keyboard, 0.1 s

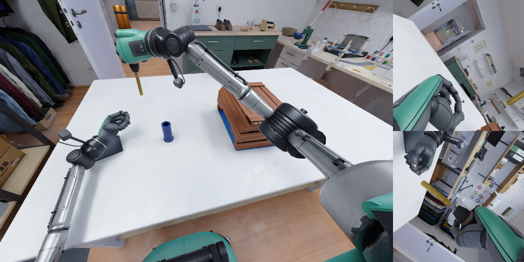R -211 151 483, -46 20 87, -87 10 -48, 0, tips 34 64 102, 20 39 66, 6 38 66, -10 34 62, -22 32 59. L -255 367 411, 87 -16 46, 47 -1 -88, 0, tips 17 -39 106, 19 -52 108, 7 -45 64, -10 -42 58, -21 -41 52. Base. Head -14 37. Camera 1243, 3 74 68, 100 -4 0

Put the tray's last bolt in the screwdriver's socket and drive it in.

R> a15 f12 s3 i1 e3 L> a1 r4
